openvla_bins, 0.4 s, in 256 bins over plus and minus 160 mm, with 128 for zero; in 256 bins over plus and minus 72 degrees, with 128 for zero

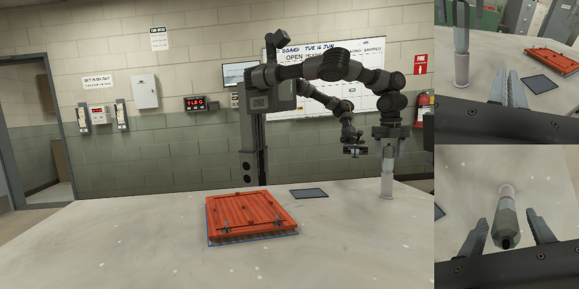R 706 41 837, 9 98 18, 94 -3 -33, 60. L 691 49 1020, -56 25 -79, -82 -2 57, 6. Base. Camera 428, -9 -98 -16

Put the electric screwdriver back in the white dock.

124 85 120 128 128 128 139 128 128 128 128 128 128 18 128 128 128
